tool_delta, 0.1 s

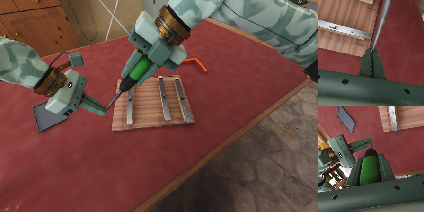R -61 205 264, -64 77 -8, 77 64 1, 30. L -169 318 250, 56 83 8, 14 0 -99, 2. Base. Head -8 50. Camera 1202, 0 77 64, 100 0 0

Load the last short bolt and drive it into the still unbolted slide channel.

R500500501500500499490 L501500500500500500498 B500500500 E501500
